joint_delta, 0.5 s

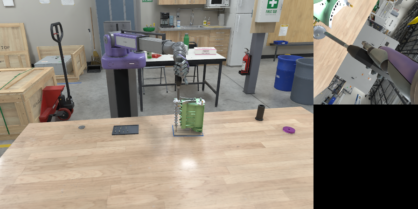R joints -35 91 211 -64 -47 -13, 822 329 343, 64 -71 -30, 72 69 -11, 0, tips 65 96 79, 21 42 87, 5 33 80, -11 29 74, -28 36 70. Torso joints 679. Base. Camera 1829 171 659, -91 7 -42, 8 100 -1

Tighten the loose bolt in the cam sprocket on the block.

R500498501500501501500t500499501i500499496m500500495r500500495l500500498 B500500500
